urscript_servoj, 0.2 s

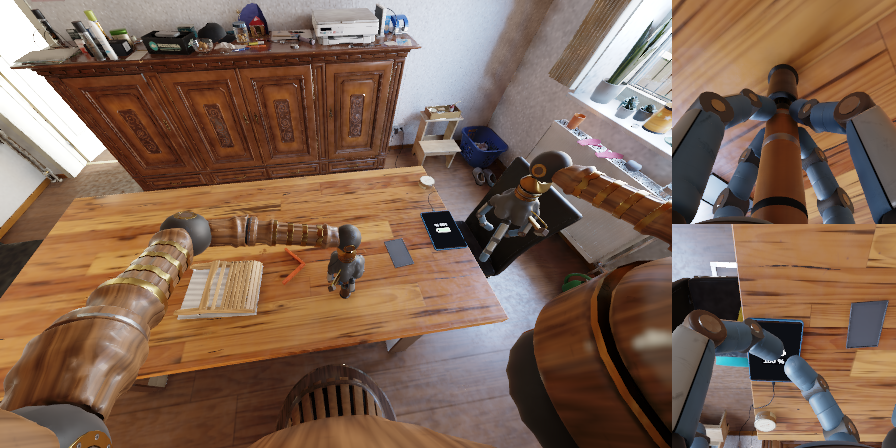R joints 92 83 -101 104 80 -81 -31, 518 -632 318, 0 -1 -100, 70 71 0, 9, tips 0 -15 163, 146 0 158, 0 14 163, -146 0 158. L joints 13 65 -110 98 63 -75 12, 495 -107 129, -2 0 -100, -17 99 0, 23, tips 0 21 179, 23 0 179, 1 -22 179, -20 0 178. Torso joints 515. Base. Camera 111 -16 992, 61 -9 -79, -14 -99 0
servoj([1.6018, 1.4527, -1.7557, 1.8216, 1.4014, -1.4155, -0.5462]) # right
rq_move(243) # right
set_thumb([0.000, -0.015, 0.163]) # right
set_index([0.146, 0.000, 0.158]) # right
set_middle([0.000, 0.014, 0.163]) # right
set_ring([-0.146, 0.000, 0.158]) # right
servoj([0.2289, 1.1418, -1.9141, 1.7129, 1.0958, -1.3168, 0.2149]) # left
rq_move(224) # left
set_thumb([0.000, 0.021, 0.179]) # left
set_index([0.023, 0.000, 0.179]) # left
set_middle([0.001, -0.022, 0.179]) # left
set_ring([-0.020, 0.000, 0.178]) # left
set_torso([0.515])
set_base([0.000, 0.000, 0.0000])

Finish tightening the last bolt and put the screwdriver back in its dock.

rq_move(242) # right
set_index([0.145, 0.000, 0.158]) # right
set_middle([0.000, 0.015, 0.163]) # right
servoj([0.2273, 1.1364, -1.9168, 1.7066, 1.0911, -1.3126, 0.2131]) # left
rq_move(244) # left
set_thumb([0.002, 0.000, 0.167]) # left
set_index([-0.010, 0.000, 0.158]) # left
set_middle([0.001, 0.011, 0.158]) # left
set_ring([0.009, -0.002, 0.159]) # left
set_base([0.000, 0.000, -0.0002])
